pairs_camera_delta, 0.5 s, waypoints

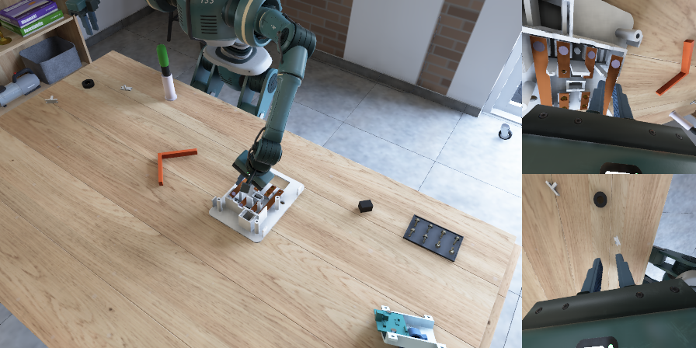R -596 -512 1472, 1 66 75, 34 -70 62, 24. L -55 30 1258, -35 42 84, -74 -67 3, 15. Base. Camera 1027, 0 -66 -75

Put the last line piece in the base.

R: position x=+0 y=+0 z=+1 | L: position x=+0 y=+8 z=+9 rotation rx=-2.2 ry=+2.6 rz=-2.3 grip=-15 | base forward=+0 left=+0 turn_left=+0.0
